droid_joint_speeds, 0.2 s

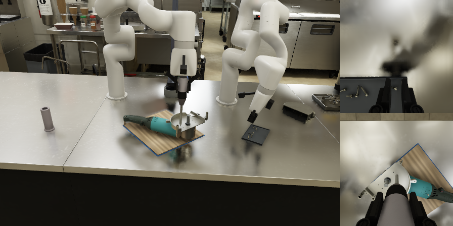R joints 18 18 31 91 -18 66 53, 506 59 269, 18 1 -98, 0 -100 -1, 38. L joints -133 18 109 155 -15 42 -129, 348 411 59, -10 -18 -98, -86 50 0, 15. Camera 1468 48 674, -88 -3 -48, -5 100 3

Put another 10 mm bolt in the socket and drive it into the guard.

[0.01, -0.03, 0.01, -0.05, 0.02, 0.08, -0.01, 1.00, 0.00, 0.00, 0.00, 0.00, 0.00, 0.00, 0.00, 0.83]
